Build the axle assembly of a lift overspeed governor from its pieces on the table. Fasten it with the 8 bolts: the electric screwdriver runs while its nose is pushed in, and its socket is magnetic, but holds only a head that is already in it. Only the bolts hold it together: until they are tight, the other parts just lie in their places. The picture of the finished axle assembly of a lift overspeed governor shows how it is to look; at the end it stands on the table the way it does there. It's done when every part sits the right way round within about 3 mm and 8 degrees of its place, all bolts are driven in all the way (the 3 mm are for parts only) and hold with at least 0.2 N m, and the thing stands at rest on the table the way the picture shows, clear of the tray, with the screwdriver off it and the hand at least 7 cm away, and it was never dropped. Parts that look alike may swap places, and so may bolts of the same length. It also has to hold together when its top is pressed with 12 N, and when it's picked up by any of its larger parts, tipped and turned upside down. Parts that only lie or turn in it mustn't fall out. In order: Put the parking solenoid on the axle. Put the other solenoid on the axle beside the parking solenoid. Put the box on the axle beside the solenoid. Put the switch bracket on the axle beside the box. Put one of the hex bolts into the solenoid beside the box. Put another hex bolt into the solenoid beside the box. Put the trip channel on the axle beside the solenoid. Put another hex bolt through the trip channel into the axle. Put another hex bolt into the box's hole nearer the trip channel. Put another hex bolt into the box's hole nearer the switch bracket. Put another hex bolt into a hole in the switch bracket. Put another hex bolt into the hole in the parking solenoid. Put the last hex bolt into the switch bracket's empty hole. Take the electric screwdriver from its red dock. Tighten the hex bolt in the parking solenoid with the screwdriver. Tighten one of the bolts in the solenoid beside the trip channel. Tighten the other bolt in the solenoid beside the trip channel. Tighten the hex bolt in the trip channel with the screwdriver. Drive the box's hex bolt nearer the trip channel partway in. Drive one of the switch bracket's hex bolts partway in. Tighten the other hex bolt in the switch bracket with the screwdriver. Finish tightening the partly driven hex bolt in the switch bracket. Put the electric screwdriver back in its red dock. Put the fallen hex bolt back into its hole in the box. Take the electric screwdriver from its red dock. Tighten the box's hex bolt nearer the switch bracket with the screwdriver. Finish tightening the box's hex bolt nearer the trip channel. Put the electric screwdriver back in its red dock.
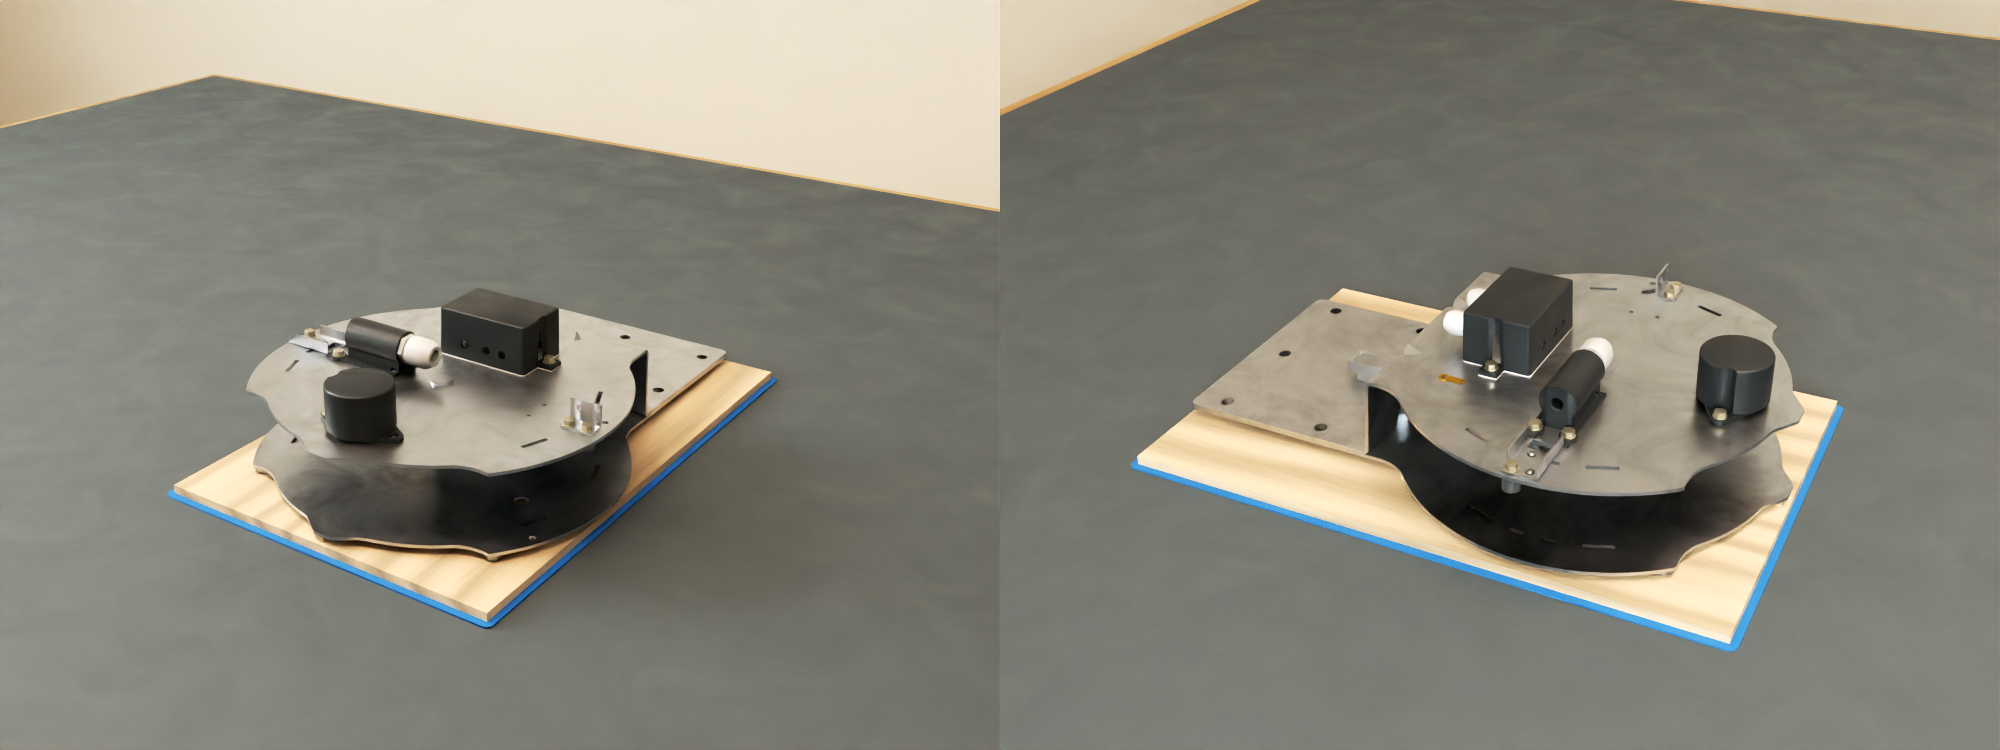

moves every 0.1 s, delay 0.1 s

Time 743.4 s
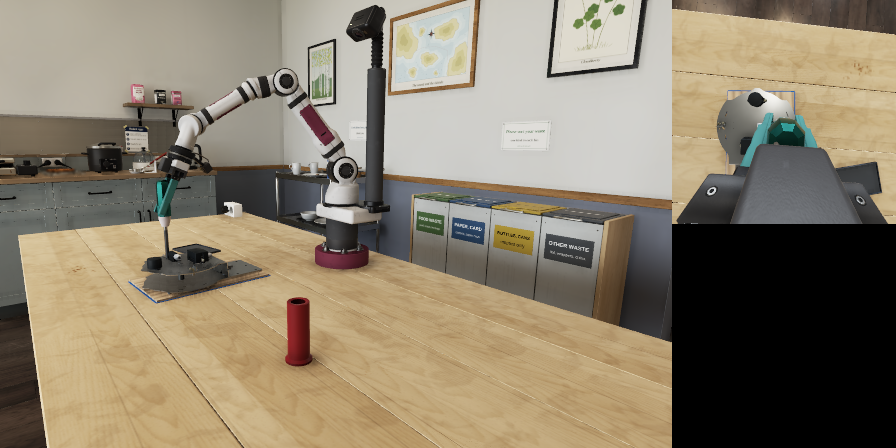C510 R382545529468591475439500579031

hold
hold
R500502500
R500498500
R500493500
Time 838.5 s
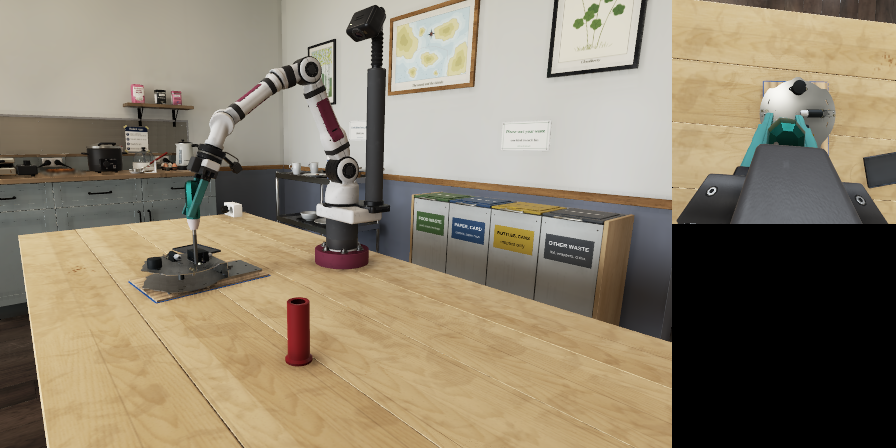C510 R407544514468591475439500579031

hold
hold
hold
hold
hold
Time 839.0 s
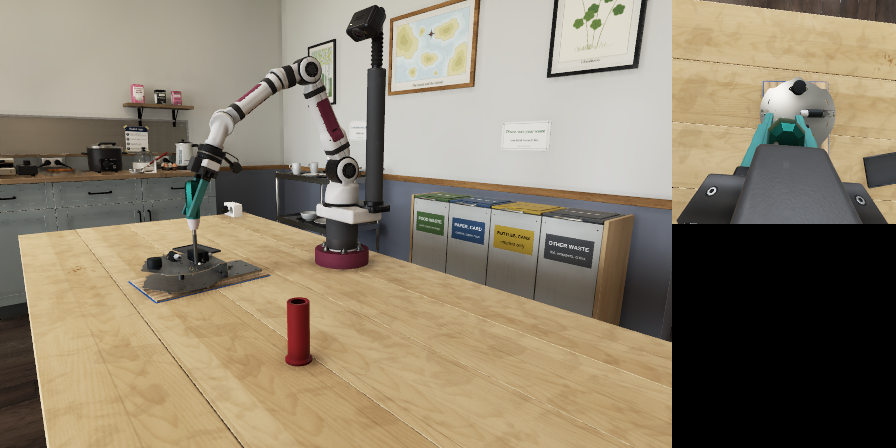C510 R407544514468591475439500579031

hold
hold
hold
hold
hold
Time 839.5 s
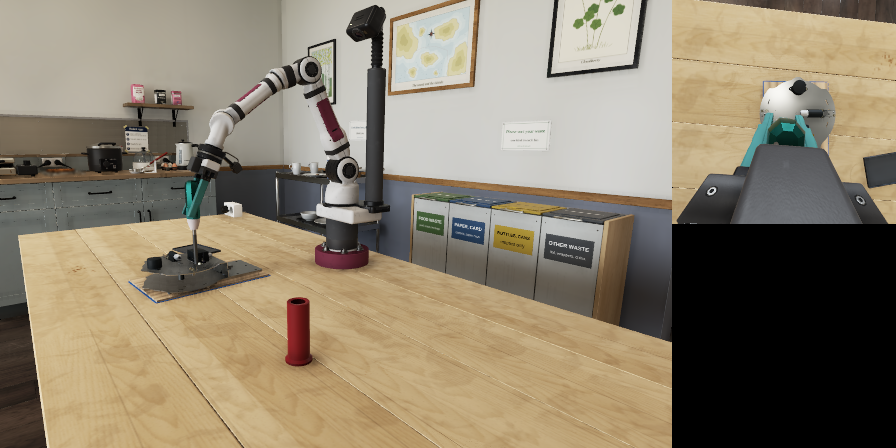C510 R407544514468591475439500579031

hold
hold
hold
hold
hold
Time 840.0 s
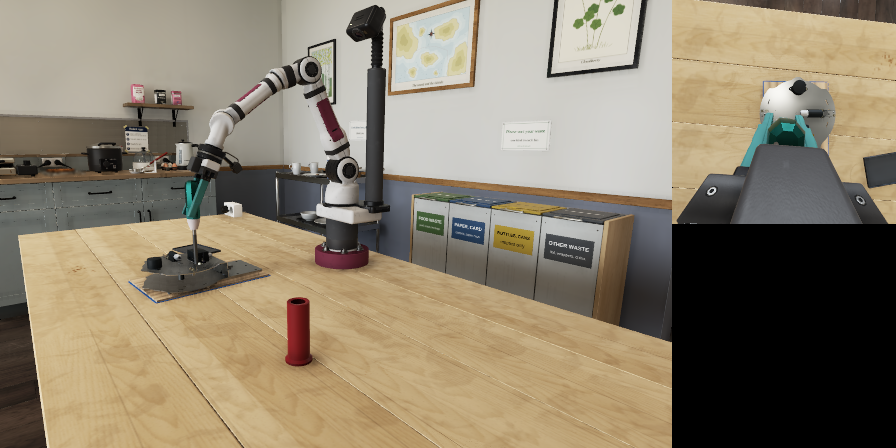C510 R407544514468591475439500579031

hold
hold
hold
hold
hold
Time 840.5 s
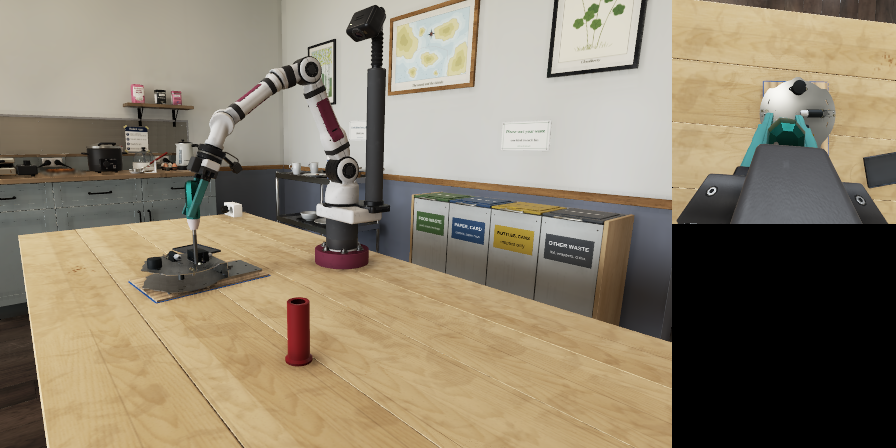C510 R407544514468591475439500579031

hold
hold
hold
hold
hold
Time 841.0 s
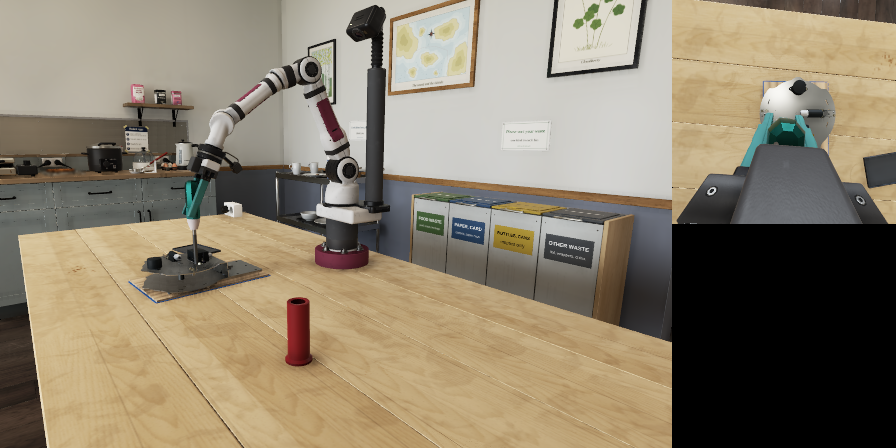C510 R407544514468591475439500579031

hold
hold
hold
hold
hold
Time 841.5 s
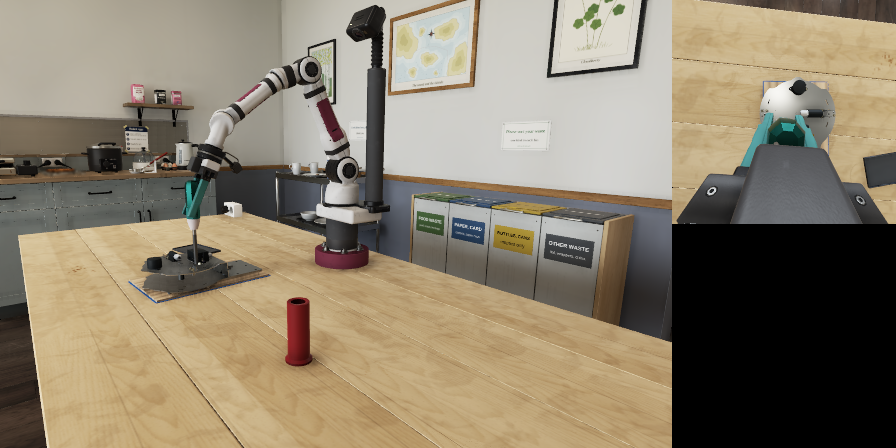C510 R407544514468591475439500579031

hold
hold
hold
hold
hold
hold
